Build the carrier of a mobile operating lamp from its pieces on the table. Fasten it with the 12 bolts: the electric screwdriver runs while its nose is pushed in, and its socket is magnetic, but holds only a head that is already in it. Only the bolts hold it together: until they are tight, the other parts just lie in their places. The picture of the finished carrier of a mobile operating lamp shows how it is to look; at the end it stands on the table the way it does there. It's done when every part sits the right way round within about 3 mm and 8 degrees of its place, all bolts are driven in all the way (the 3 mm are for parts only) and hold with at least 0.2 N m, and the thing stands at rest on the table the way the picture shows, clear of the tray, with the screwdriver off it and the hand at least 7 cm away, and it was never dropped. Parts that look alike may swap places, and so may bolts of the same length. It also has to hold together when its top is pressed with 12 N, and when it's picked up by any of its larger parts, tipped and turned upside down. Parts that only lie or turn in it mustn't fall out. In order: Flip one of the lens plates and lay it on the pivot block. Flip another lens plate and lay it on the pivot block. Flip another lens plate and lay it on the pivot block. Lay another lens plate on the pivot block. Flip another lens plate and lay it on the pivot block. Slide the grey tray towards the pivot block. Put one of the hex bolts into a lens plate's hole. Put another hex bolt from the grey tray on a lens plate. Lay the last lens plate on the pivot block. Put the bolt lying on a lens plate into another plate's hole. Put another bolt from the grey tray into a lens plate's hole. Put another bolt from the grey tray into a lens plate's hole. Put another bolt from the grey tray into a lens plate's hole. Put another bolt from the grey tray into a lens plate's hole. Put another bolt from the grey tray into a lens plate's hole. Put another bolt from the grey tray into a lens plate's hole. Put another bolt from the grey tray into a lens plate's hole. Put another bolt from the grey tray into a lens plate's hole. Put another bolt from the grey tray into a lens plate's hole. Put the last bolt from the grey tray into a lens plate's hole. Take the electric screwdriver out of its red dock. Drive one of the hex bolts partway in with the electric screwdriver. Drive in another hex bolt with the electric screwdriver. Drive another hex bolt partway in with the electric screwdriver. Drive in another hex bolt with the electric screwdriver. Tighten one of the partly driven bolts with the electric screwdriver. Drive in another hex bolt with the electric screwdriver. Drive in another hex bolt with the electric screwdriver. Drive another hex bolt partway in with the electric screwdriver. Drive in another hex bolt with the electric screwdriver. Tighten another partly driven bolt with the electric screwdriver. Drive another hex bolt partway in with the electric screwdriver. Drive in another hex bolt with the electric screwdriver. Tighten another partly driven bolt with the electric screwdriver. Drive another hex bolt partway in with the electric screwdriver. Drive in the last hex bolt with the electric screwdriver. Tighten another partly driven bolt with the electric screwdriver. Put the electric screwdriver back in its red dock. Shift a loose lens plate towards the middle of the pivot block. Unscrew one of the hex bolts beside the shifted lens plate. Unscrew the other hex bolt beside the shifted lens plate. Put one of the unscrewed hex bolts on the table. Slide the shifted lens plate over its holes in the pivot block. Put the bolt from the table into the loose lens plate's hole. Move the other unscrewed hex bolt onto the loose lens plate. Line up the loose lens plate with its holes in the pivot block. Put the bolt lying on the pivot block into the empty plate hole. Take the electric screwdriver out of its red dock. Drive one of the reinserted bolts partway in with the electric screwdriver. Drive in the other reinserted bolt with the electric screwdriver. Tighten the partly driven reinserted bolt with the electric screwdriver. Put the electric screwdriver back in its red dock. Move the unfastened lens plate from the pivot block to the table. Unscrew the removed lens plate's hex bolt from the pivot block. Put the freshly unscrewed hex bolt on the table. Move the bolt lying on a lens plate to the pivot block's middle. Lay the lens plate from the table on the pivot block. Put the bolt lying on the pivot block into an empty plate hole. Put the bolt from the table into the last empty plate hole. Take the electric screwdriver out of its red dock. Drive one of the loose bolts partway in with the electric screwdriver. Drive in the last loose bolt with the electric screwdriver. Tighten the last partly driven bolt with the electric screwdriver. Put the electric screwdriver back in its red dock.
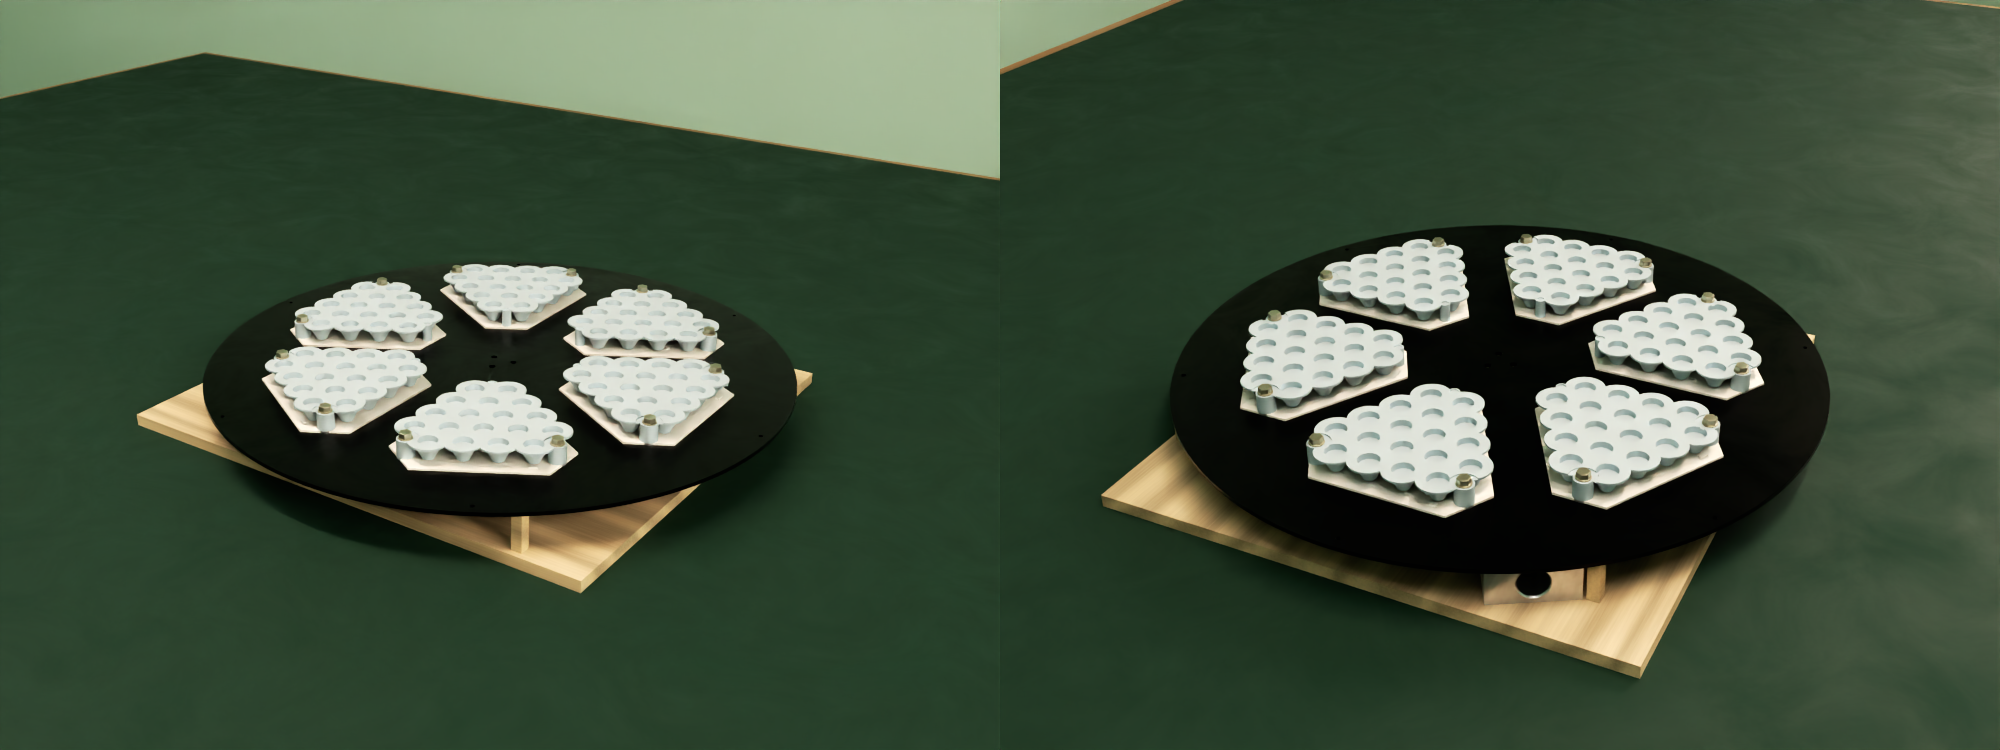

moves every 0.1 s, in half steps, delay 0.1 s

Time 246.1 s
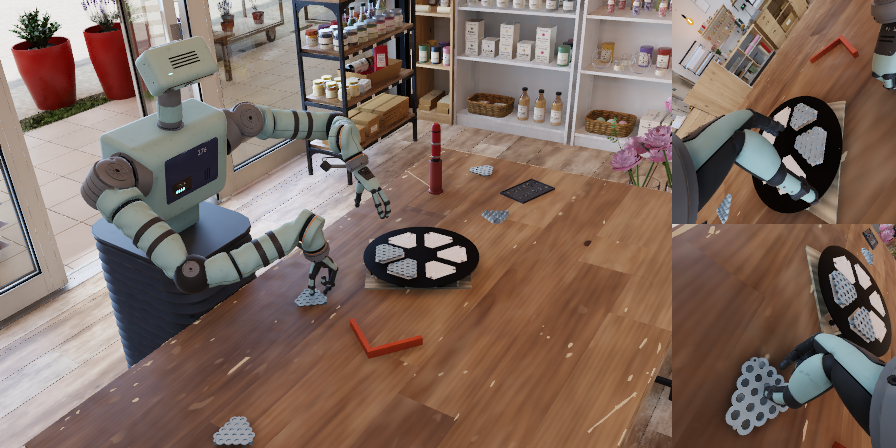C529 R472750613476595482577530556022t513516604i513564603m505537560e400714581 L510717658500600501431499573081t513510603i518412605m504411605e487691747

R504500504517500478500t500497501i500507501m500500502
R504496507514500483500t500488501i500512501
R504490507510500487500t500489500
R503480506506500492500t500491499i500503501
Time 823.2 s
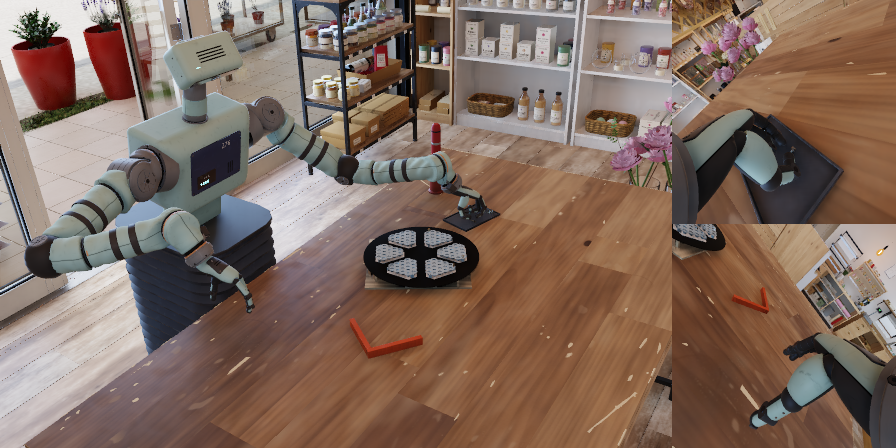C529 R427717561502600499589498455081t513489603i518587605m503589605e332683563 L587752698505597475407495464006t515473590i515447591m506463562e494720730

L499508501
L500508500
L499508501
L499496501
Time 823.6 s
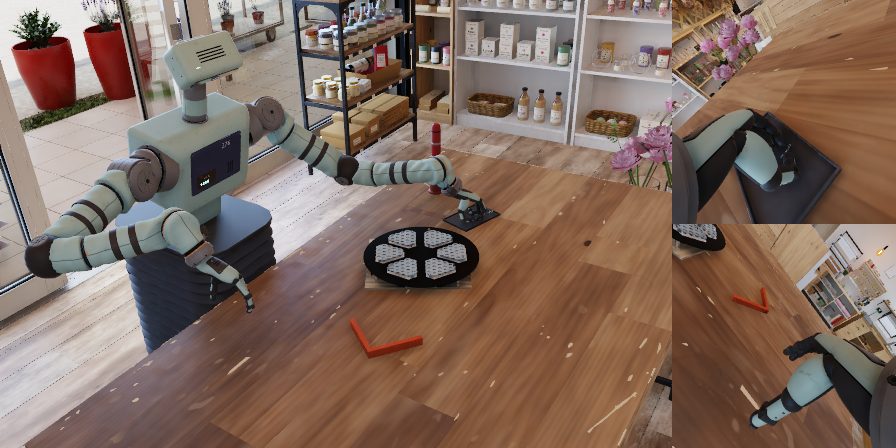C529 R427717561502600499589498455081t513489603i518587605m503589605e332683563 L587754697505597475407496464006t515473590i515447591m506463562e494720730

Li500500501
hold
hold
hold
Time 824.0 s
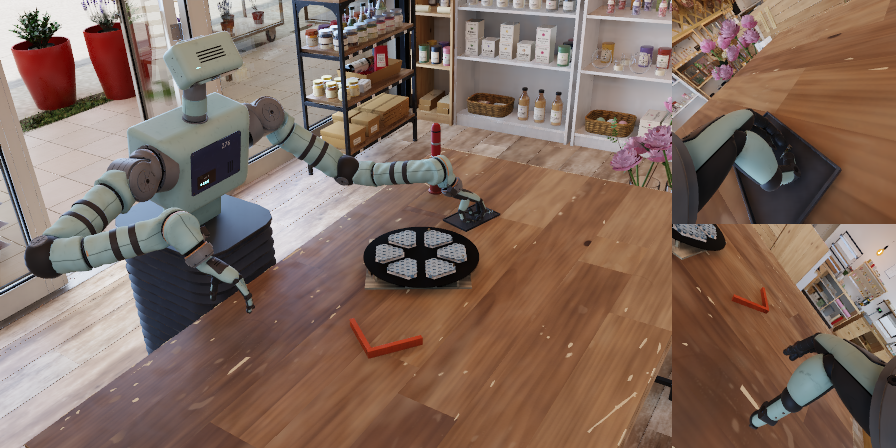C529 R427717561502600499589498455081t513489603i518587605m503589605e332683563 L587754697505597475407496464006t515474590i515447591m506463562e494720730

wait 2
L499500501
L499502501t500499500i500502500
L497504503i500501500
Lt500497499i500504499m500500499
Lt501494498i501505498m500500497
L499502501
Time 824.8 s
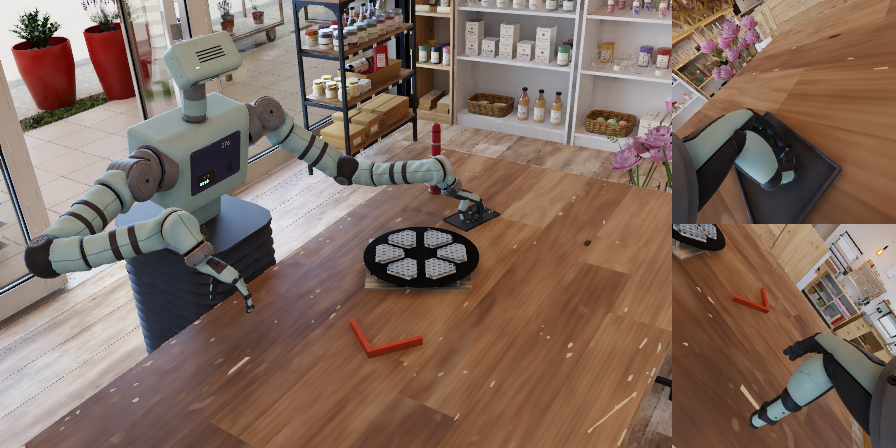C529 R427717561502600500589498455081t513489603i518587605m503589605e332683563 L587754698505597475407496464001t515471589i515451590m506463561e494720730

Li500504499m500500497
Lt500497499m500500497
Li500502500
Lt499497500i500502500m500500497
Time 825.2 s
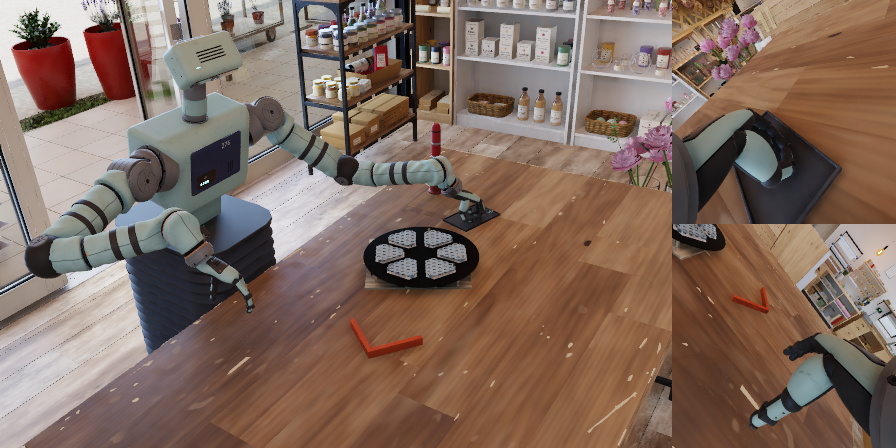C529 R427717561502600500589498455081t513489603i518587605m503589605e332683563 L587755698505597475407496464000t516467588i516454589m506463557e494720730

Lt500500501i500500501
Lt500500501i500501501
Lt500499500
Lm500500501
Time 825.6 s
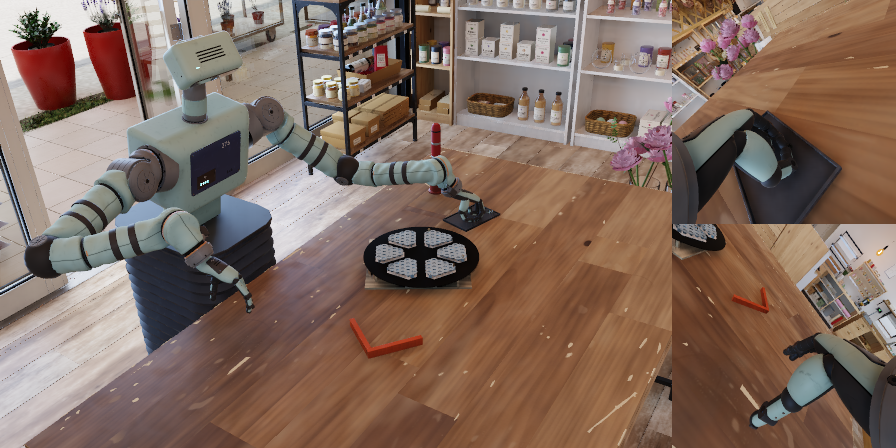C529 R427717561502600499589498455081t513489603i518587605m503589605e332683563 L587754698505597475407496464000t515467589i516455590m506463555e494720730

Li500501500
hold
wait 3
L499496501
L497490503
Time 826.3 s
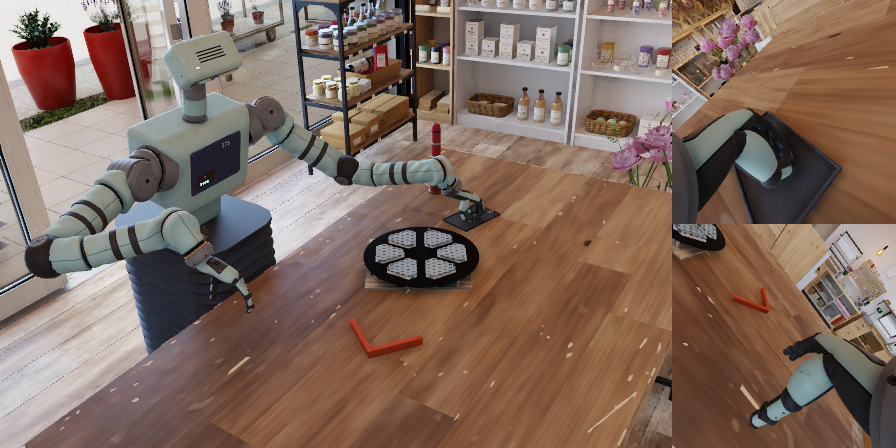C529 R427717561502600500589498455081t513489603i518587605m503589605e332683563 L587754698505597475407496464000t515466589i516455590m506463556e494720730

L497478503i500502500m500500499
L499466501t500499500
L497460500i500501500
L497458500
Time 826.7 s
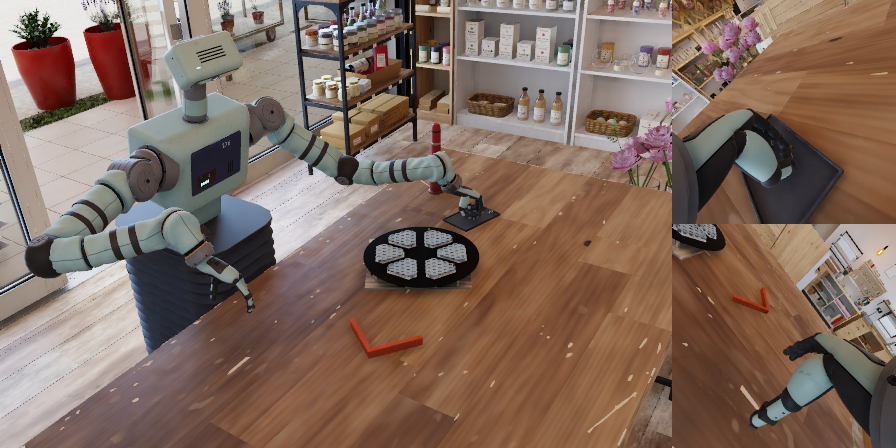C529 R427717561502600499589498455081t513489603i518587605m503589605e332683563 L586750698505597475407495464000t515467589i516455591m506463555e494720730

L491462503m500500501
L482474507500498500500
L470484510500496500500
L462492509500496500500t500499500
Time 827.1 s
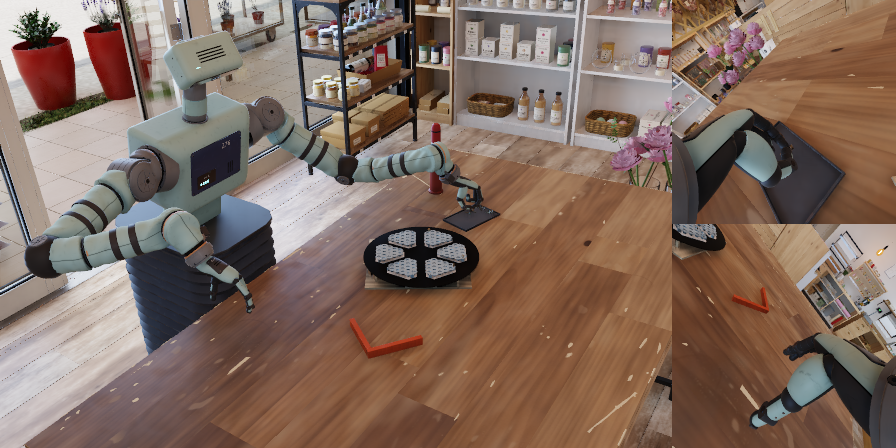C529 R427717561502600500589498455081t513489603i518587605m503589605e332683563 L584743699506597475407496463000t515466589i516455591m506463556e492722731

L457496508500496500500
L459498509499496501500m500500501
L459500509500496503500
L460498511501494501500
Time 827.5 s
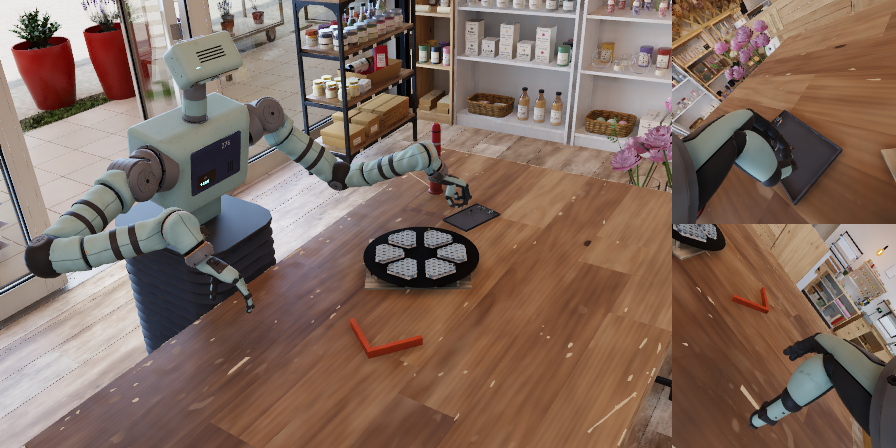C529 R427717561502600499589498455081t513489603i518587605m503589605e332683563 L575743700506597475409496460000t515466590i516455591m506463556e486728733

L460498508500494500500
L457498508500496500500e476520507
L455496508501496501500
L456496509501496501500
